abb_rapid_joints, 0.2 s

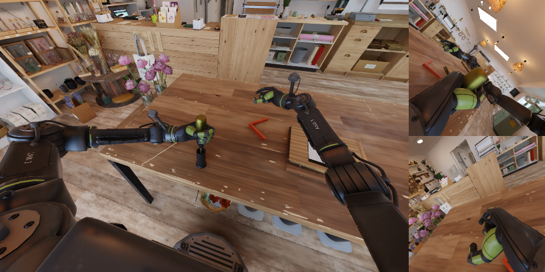R joints 67 13 -44 44 -95 36 -148, 748 -32 186, 13 90 -42, 99 -15 0, 32, tips 16 15 108, 16 79 109, 6 44 74, -10 40 66, -21 39 60. L joints 70 62 -96 108 21 43 135, 388 82 217, -48 -87 9, -87 47 -14, 0, tips 36 -63 102, 20 -35 71, 6 -33 71, -9 -30 66, -21 -28 66. Torso joints 337. Base. Head 17 47. Camera 100 25 545, 65 20 -73, 29 -96 0
T_ROB_R: MoveAbsJ [67.4,12.9,-44.4,43.8,-94.6,36.2,-147.8], vmax, fine, tool0;
T_ROB_R: g_MoveTo 31.5;
T_ROB_R: Set_thumb [16.0,14.8,108.3];
T_ROB_R: Set_index [15.7,79.0,109.2];
T_ROB_R: Set_middle [6.5,43.7,74.1];
T_ROB_R: Set_ring [-9.9,40.3,66.0];
T_ROB_R: Set_little [-20.9,39.1,59.6];
T_ROB_L: MoveAbsJ [70.0,62.3,-96.1,107.6,21.0,43.3,135.1], vmax, fine, tool0;
T_ROB_L: g_MoveTo 0.0;
T_ROB_L: Set_thumb [36.2,-63.2,102.5];
T_ROB_L: Set_index [19.5,-34.9,71.3];
T_ROB_L: Set_middle [5.5,-33.2,70.9];
T_ROB_L: Set_ring [-8.9,-29.7,66.3];
T_ROB_L: Set_little [-21.2,-28.3,66.0];
Set_torso [336.8];
Set_base [0.0,0.0,0.0];
Set_head [16.8,46.8];

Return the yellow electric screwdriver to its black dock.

T_ROB_R: MoveAbsJ [67.4,13.0,-44.4,43.9,-94.6,36.2,-147.7], vmax, fine, tool0;
T_ROB_R: g_MoveTo 31.9;
T_ROB_R: Set_thumb [15.7,14.5,108.5];
T_ROB_R: Set_index [15.8,79.1,109.2];
T_ROB_R: Set_middle [5.7,43.7,74.5];
T_ROB_R: Set_ring [-9.9,40.0,65.3];
T_ROB_R: Set_little [-21.5,39.1,59.0];
T_ROB_L: MoveAbsJ [67.9,61.3,-96.4,105.9,20.5,44.3,133.1], vmax, fine, tool0;
T_ROB_L: g_MoveTo 0.5;
T_ROB_L: Set_thumb [34.5,-65.8,101.3];
T_ROB_L: Set_index [20.6,-43.0,55.4];
T_ROB_L: Set_middle [4.7,-45.8,59.4];
T_ROB_L: Set_ring [-10.6,-43.5,54.0];
T_ROB_L: Set_little [-21.3,-39.1,46.7];
Set_base [0.0,0.1,0.0];
